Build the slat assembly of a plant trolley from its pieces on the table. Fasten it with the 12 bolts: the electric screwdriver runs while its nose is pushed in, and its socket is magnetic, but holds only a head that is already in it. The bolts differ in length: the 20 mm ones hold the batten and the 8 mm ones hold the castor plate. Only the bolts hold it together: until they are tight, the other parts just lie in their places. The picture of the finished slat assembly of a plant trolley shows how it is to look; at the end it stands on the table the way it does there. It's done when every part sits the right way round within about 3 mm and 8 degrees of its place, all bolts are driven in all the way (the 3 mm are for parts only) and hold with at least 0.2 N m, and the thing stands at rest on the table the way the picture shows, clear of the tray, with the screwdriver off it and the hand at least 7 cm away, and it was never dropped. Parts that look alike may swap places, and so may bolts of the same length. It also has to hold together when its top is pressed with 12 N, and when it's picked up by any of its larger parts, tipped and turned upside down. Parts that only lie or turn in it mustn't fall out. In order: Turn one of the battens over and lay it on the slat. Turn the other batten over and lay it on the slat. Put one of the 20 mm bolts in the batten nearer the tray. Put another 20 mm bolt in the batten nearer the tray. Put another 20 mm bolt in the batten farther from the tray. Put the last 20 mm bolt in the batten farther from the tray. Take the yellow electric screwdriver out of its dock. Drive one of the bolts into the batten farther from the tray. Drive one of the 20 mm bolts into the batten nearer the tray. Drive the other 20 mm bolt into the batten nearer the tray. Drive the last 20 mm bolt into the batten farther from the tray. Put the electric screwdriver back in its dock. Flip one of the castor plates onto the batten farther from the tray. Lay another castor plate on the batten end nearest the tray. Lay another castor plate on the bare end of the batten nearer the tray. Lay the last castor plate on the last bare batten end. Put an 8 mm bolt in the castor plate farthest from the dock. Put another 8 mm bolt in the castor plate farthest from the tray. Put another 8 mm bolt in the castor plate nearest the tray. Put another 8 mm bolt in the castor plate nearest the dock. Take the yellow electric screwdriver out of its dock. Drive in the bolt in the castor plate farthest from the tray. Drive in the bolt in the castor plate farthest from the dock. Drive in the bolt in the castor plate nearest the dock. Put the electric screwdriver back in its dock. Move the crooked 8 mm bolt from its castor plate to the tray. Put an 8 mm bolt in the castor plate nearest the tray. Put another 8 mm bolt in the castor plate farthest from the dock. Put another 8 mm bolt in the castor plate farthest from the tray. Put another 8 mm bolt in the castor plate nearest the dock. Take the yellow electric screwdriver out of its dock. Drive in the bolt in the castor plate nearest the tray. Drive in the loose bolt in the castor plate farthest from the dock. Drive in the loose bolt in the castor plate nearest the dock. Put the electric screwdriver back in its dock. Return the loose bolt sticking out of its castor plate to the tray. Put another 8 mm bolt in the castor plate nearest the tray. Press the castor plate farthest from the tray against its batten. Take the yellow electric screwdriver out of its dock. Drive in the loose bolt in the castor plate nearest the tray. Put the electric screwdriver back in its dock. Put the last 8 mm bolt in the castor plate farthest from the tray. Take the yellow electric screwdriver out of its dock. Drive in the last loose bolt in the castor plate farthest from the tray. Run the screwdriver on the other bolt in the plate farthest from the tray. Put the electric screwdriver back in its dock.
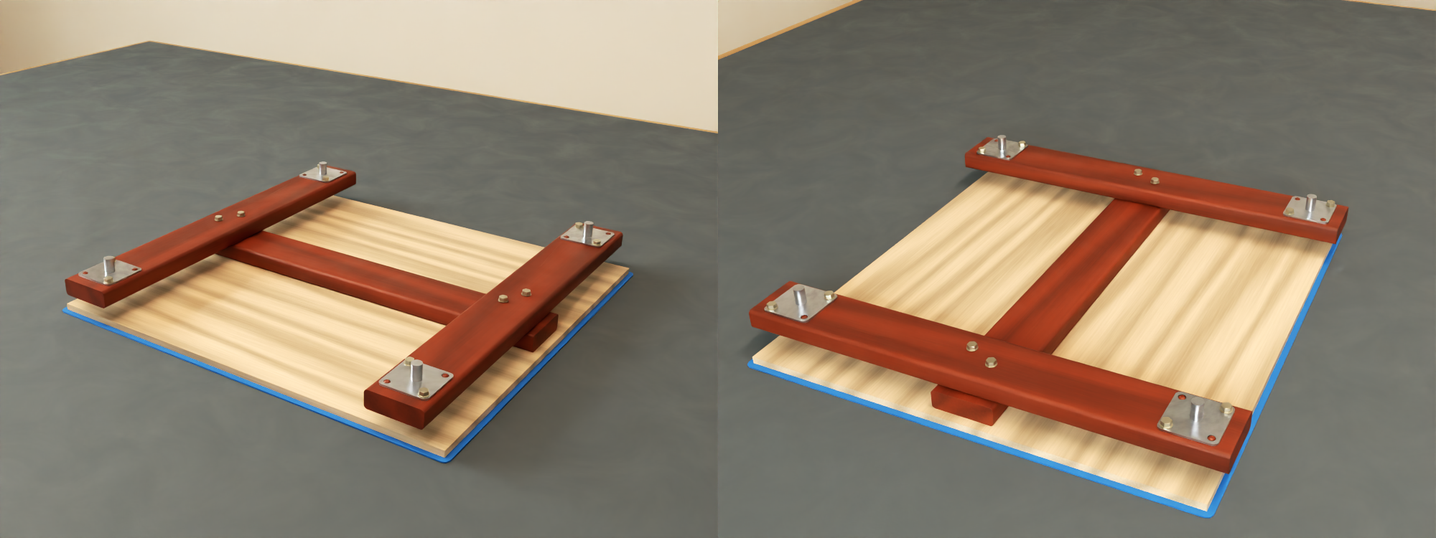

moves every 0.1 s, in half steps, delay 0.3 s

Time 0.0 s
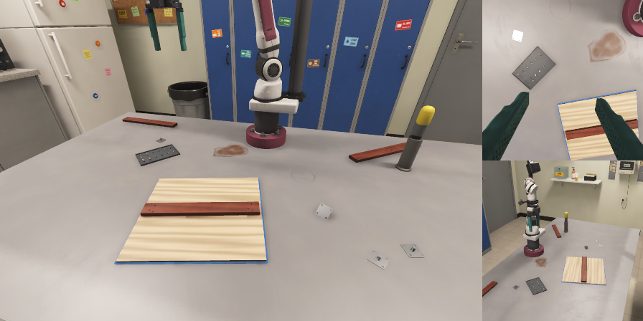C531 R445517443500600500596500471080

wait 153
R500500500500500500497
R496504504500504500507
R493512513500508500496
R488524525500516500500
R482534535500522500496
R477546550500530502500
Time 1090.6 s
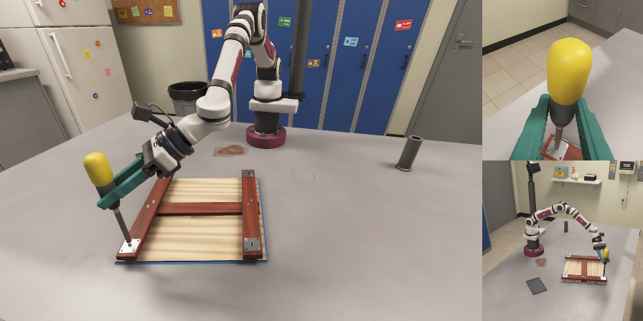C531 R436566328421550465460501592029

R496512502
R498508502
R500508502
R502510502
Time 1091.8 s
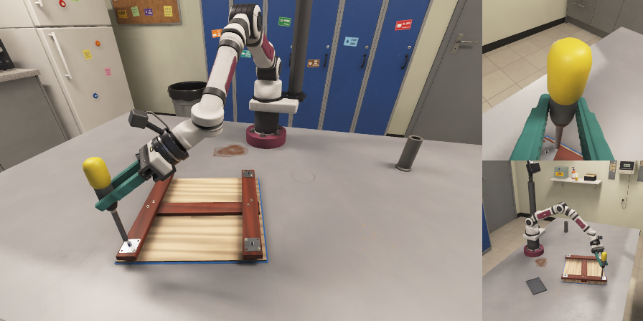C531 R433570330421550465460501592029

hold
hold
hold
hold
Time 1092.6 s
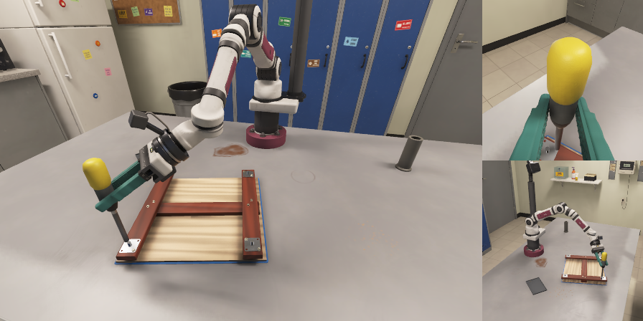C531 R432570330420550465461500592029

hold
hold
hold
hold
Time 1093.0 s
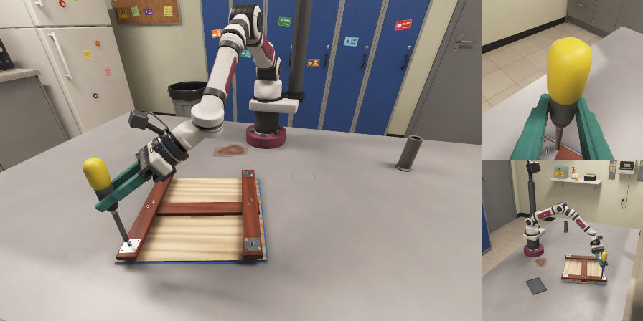C531 R432570330420550465461500592029

R502504500
R502500500
R502492500
R506486500
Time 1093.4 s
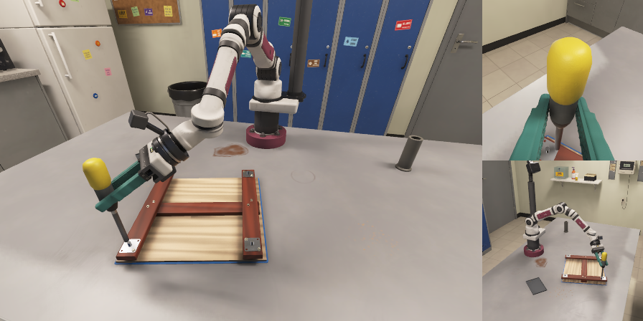C531 R432570330420549466461500592029

R518474499
R534468496
R552470492500498500500
R567474489500496500500
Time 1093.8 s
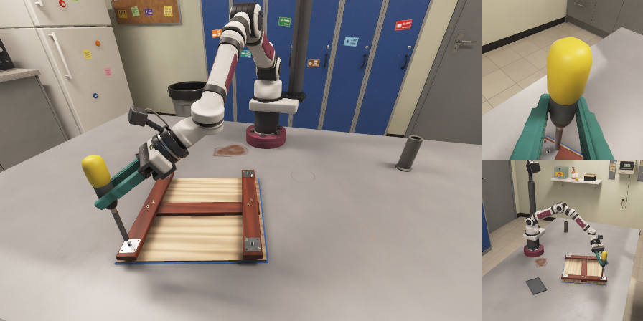C531 R433568330421550466461501592029

R585476488
R599480489500498500500
R605486489500496500500
R605492487500496500500
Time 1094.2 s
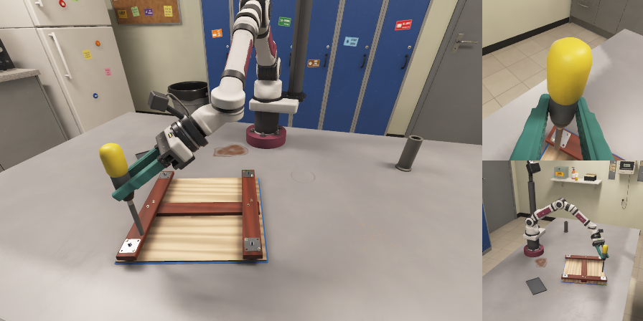C531 R448561328421550464459501591029

R607496489500496500500
R610500490500496500500
R610502490502496500500
R606506491502496500500
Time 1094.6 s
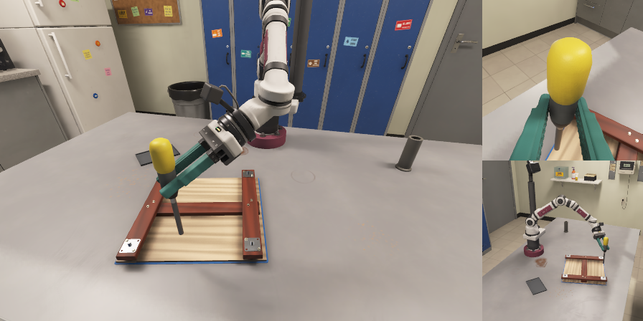C531 R470559326422550462456501590029

R594508492500496500500
R578510493
R560512496500498500500
R544514497
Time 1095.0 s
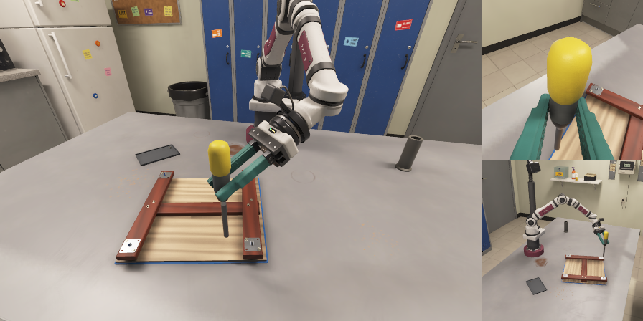C531 R492560324423550460454500589029

R526512498500498498500
R510510499
R502506500
hold
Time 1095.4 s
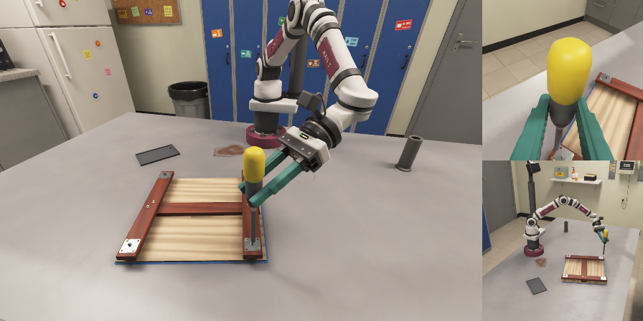C531 R502563323424550459453500588029

R500500500
hold
hold
hold
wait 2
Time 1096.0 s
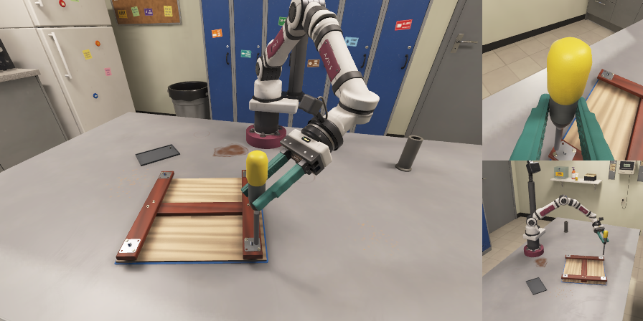C531 R502564323424550459453501588029

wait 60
R500500504
R499498512500504500500
R498494524500510500500
R497490544500518500500
R498488562500526502500
R498486582500534502500
R497486598502540500500
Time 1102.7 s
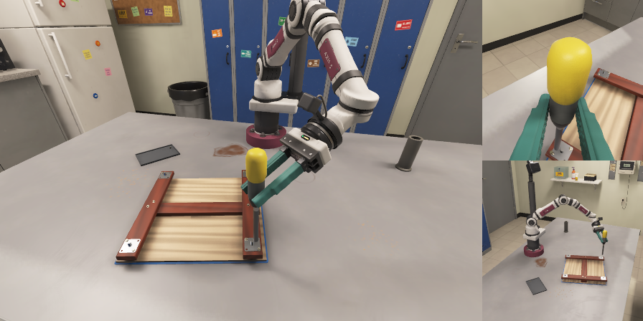C531 R502563327422550462457501590029

R493488609502544500500
R492492613502548500500
R494494617500548502500
R496494619500548502500
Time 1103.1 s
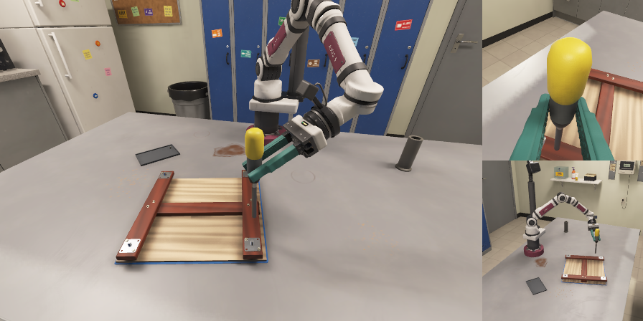C531 R502561342416550479476501597029

R500498616502548502500
R504504612504546500500
R507508598502540500500
R506512582502534502500
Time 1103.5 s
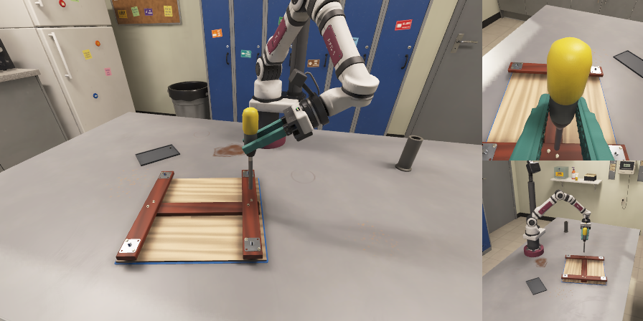C531 R500559370414550511513502599029

R502514562502528502500
R501514544500520500500
R500512524500510500500
R501510510
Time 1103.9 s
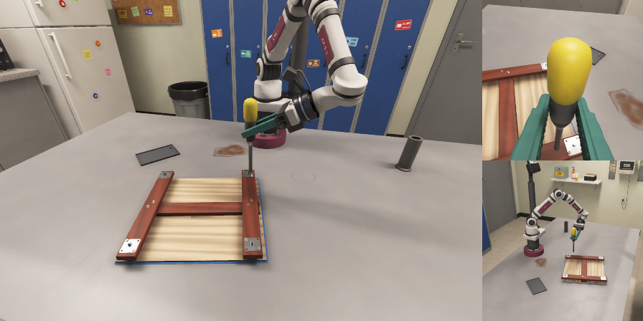C531 R502562389420549533539501592029

hold
hold
hold
hold
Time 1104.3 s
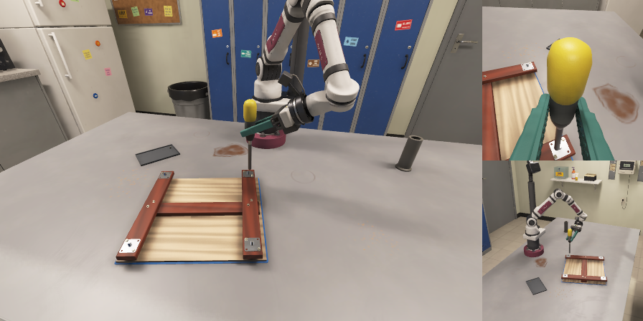C531 R502564393422549539545501589029

hold
hold
hold
hold
R500500500
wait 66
R500500496504500500500
R499502492508500497500
R497504486512500493500
R497508480515500491500
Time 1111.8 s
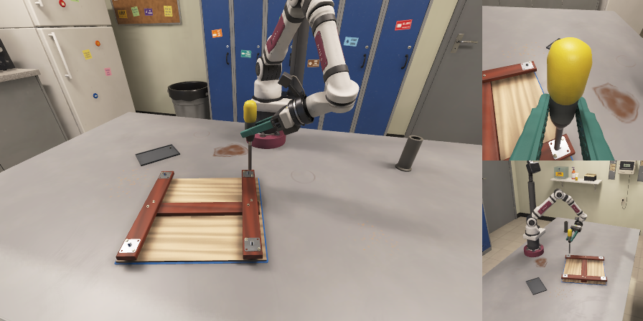C531 R502564393422549539545501589029

R494512474517500491500
R492512472517498491500
R492510474517498491500
R496506478518498493500
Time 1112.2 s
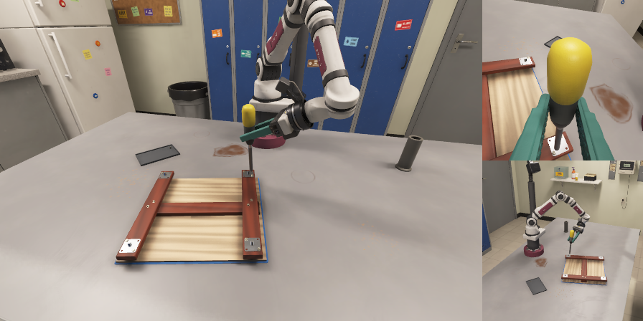C531 R501566389425549545545487588029

R497506484512500495500
R497506492506500498500
R498504498
R500502500
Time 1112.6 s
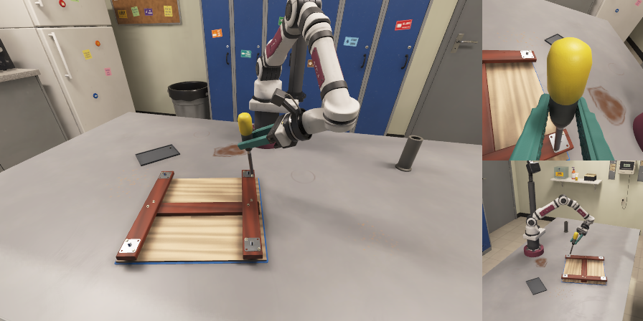C531 R500568384428547551544474586029

hold
R500500500
hold
hold
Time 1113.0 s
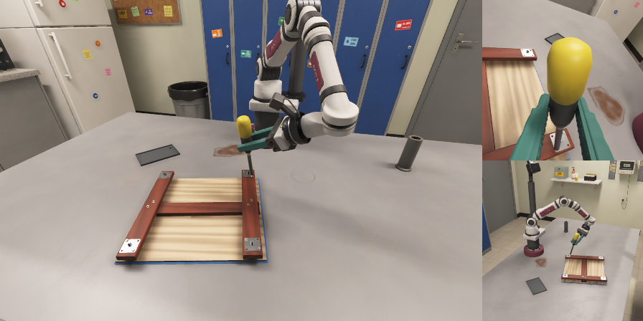C531 R499569384428547551543473586029

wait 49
R500500500
hold
R500502500
hold
R502502500
hold
R500502502
hold
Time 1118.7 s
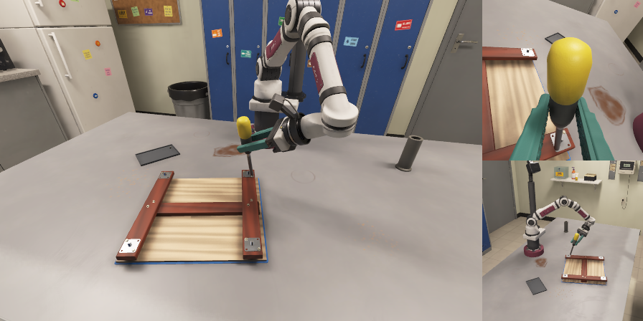C531 R499569384428547551543473586029

hold
hold
hold
hold
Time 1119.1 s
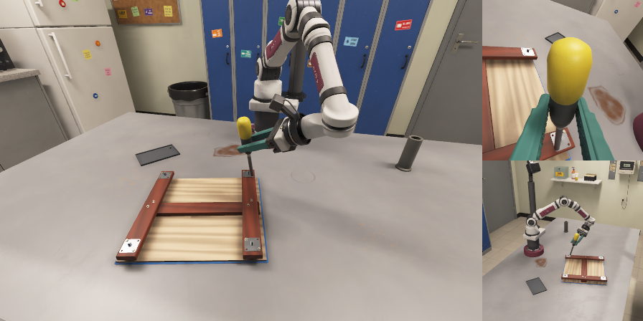C531 R500570384428547551543473586029

hold
hold
hold
hold
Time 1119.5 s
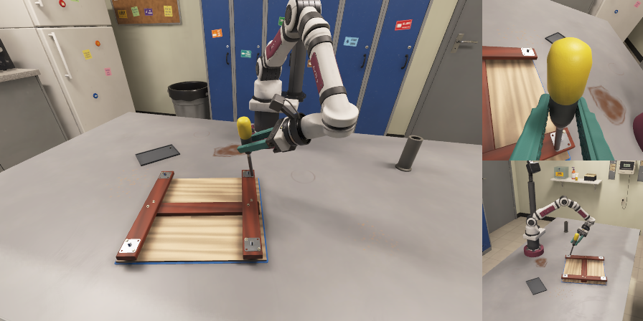C531 R500570384428547551543473586029

hold
hold
hold
hold
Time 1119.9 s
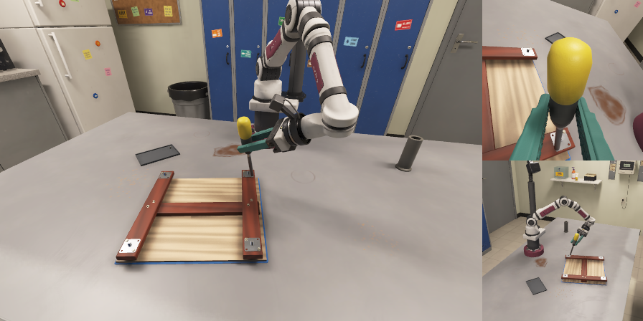C531 R500570384428547551543473586029

hold
hold
hold
hold
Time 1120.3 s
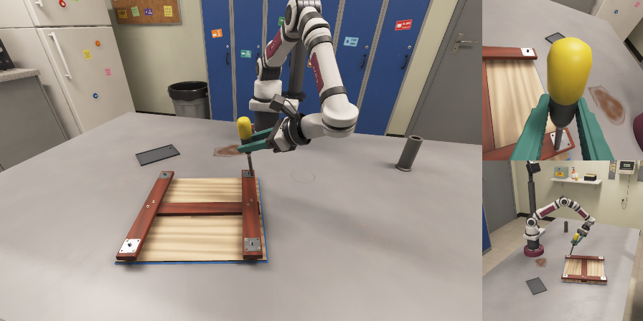C531 R500570384428547551543473586029

hold
hold
hold
hold
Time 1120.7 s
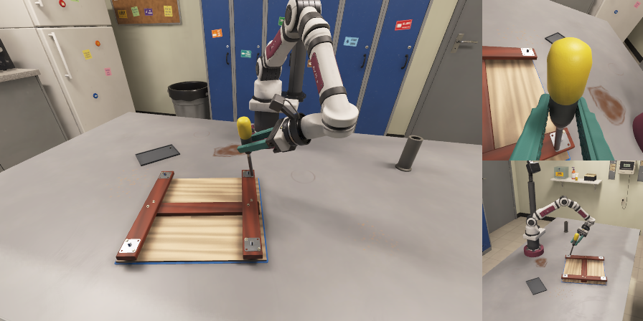C531 R500570384428547551543473586029

hold
hold
hold
hold
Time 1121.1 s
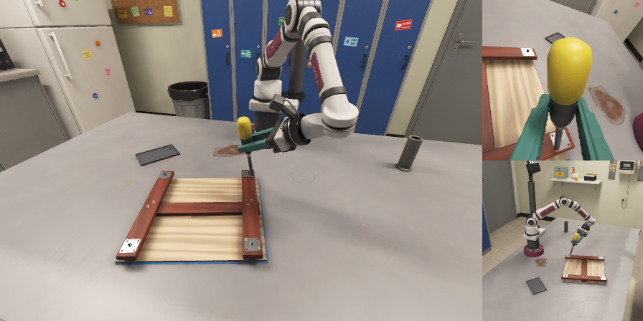C531 R500570384428547551543473586029

hold
hold
hold
hold
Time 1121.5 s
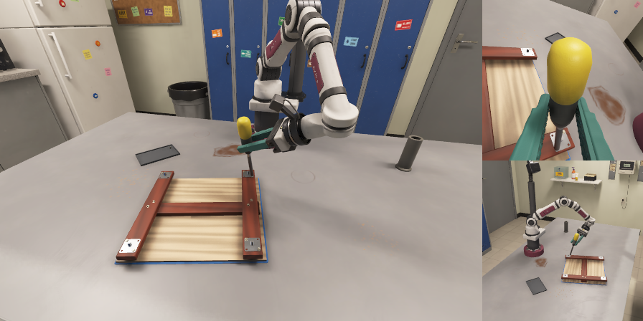C531 R500570384428547551543473586029

hold
hold
hold
hold
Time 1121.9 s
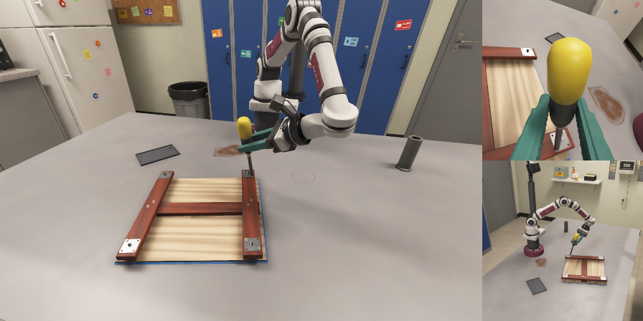C531 R500570384428547551543473586029

hold
hold
hold
hold
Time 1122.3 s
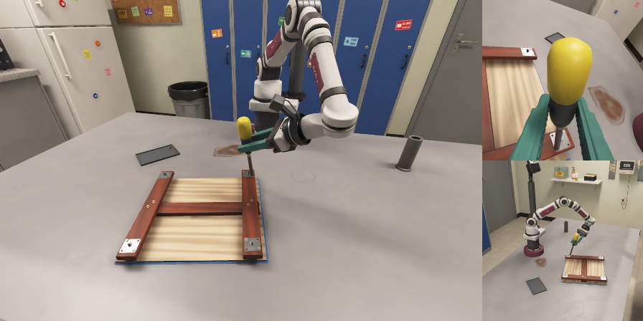C531 R500570384428547551543473586029

hold
hold
hold
hold
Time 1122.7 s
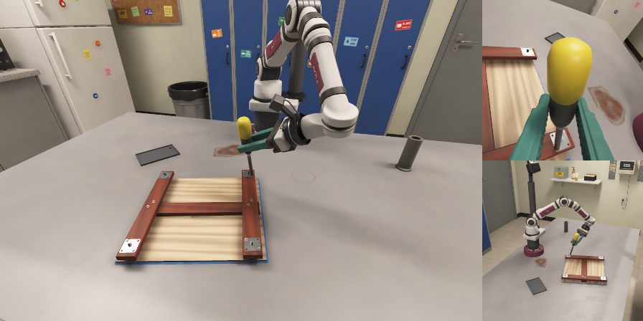C531 R500570384428547551543473586029

R500502500500500500500
hold
hold
hold
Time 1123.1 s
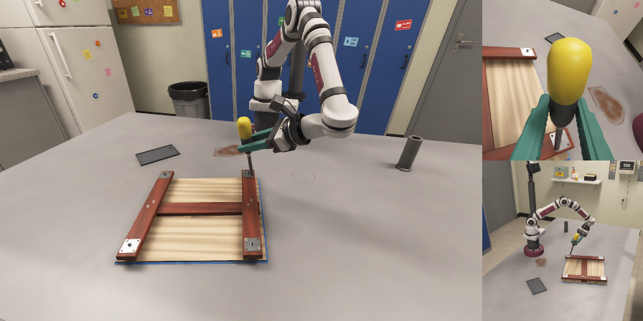C531 R500570384428547551543473586029

hold
hold
hold
hold
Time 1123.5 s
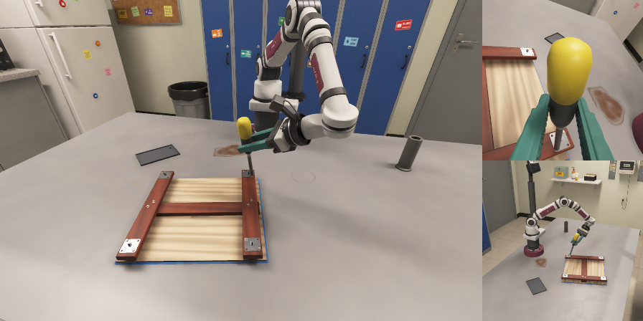C531 R500570384428547551543472586029

hold
hold
hold
hold
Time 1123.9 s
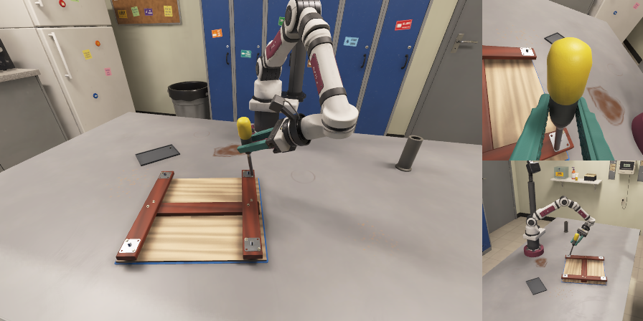C531 R500570384428547551543472586029

hold
hold
R500502500
R500504500
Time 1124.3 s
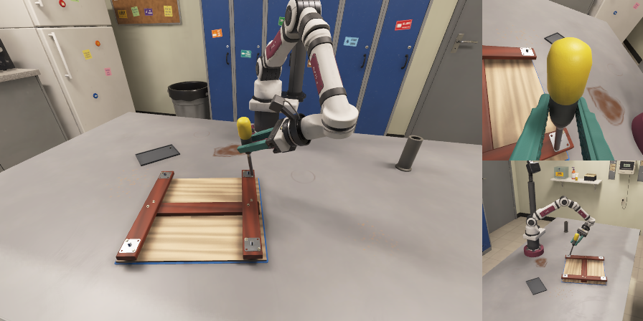C531 R500570384428547551543472586029

R502504498
R502506500
R500508500
R500508500
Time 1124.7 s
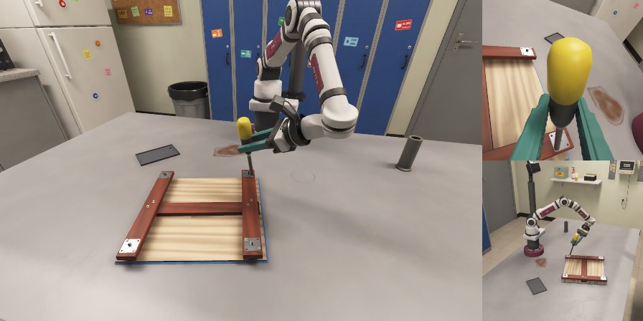C531 R500570385428547551543472586029

hold
R500506500
hold
R500504500
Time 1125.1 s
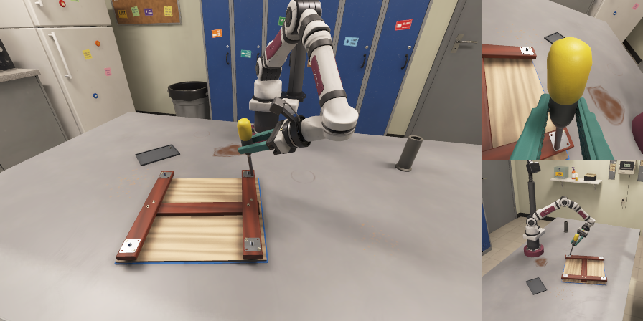C531 R500571385428546552543472586029

R500502500
R500498500
R500498500
hold
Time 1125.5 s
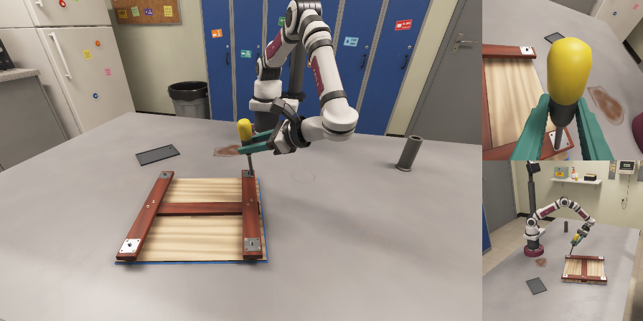C531 R500571385428546552543472586029

R498502498
hold
hold
hold
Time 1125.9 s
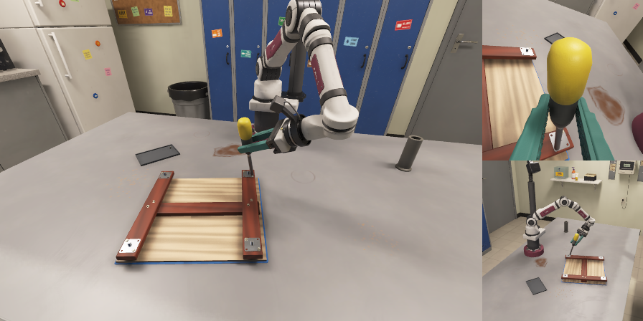C531 R500570385428546551543472586029

hold
hold
hold
hold
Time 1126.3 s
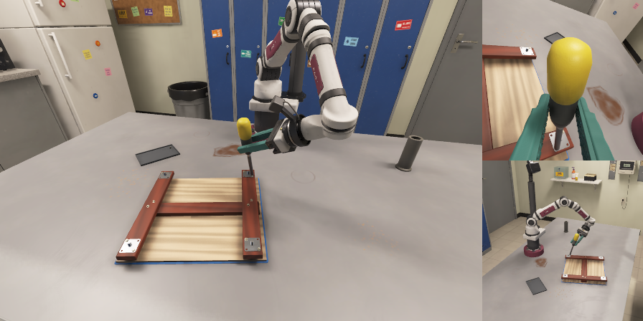C531 R500570385428547552543472586029

hold
hold
hold
hold
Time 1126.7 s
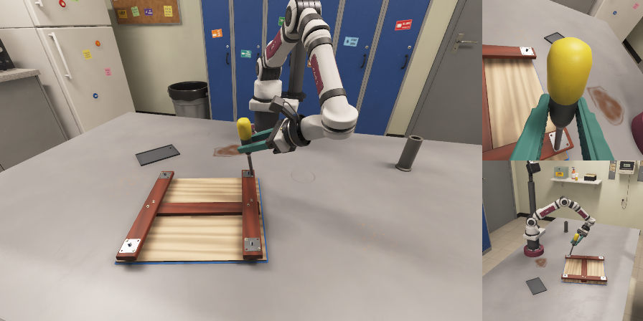C531 R500570385428547552543472586029

hold
hold
hold
hold
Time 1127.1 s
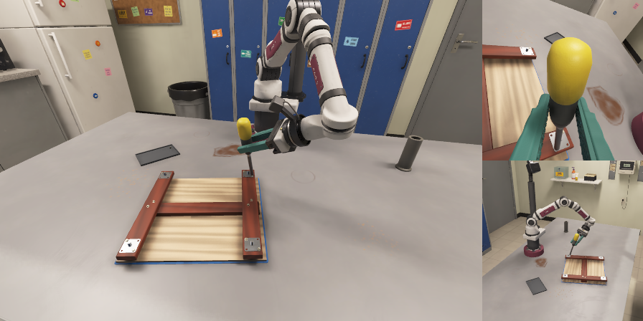C531 R500570385428547552543472586029

hold
hold
hold
hold
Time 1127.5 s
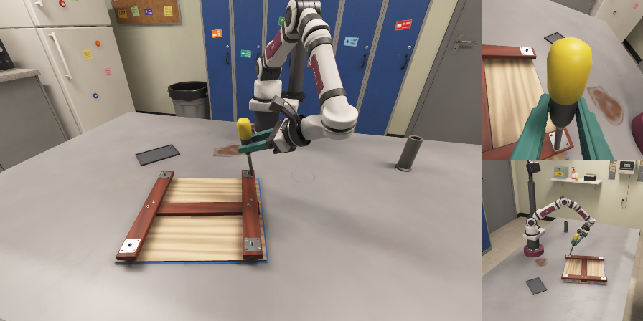C531 R500570385428547552543472586029

hold
hold
hold
hold
